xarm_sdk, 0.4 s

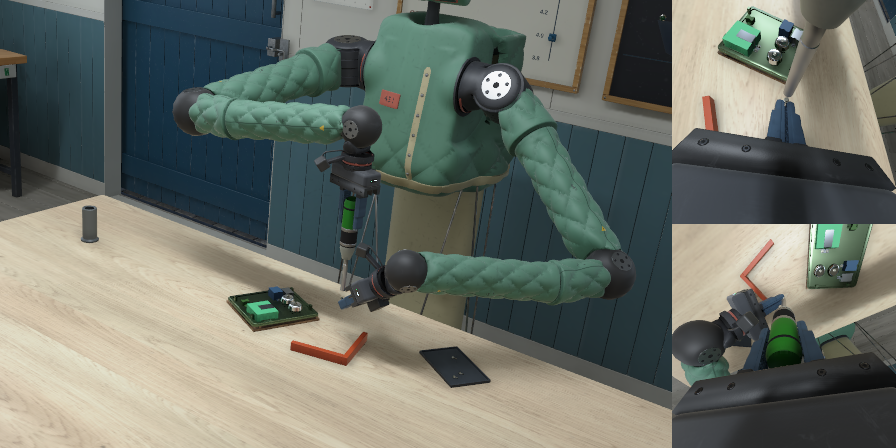R 643 176 280, 0 0 -100, -26 -97 0, 36. L 645 188 84, -13 -74 -66, -98 20 -3, 2. Base. Camera 2083 1067 898, -79 -51 -35, -57 82 9
right.set_servo_cartesian([642.9, 176.3, 279.8, 179.7, 0.0, -14.8])
right.set_gripper_position(280)
left.set_servo_cartesian([645.0, 188.2, 84.3, -177.4, -48.6, -103.3])
left.set_gripper_position(12)
base.move(0.0, 0.0, 0.0)

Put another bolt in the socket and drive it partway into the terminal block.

right.set_servo_cartesian([642.3, 175.8, 274.3, 179.7, 0.0, -14.8])
right.set_gripper_position(202)
left.set_servo_cartesian([644.9, 188.2, 84.4, -177.4, -48.6, -103.4])
left.set_gripper_position(0)
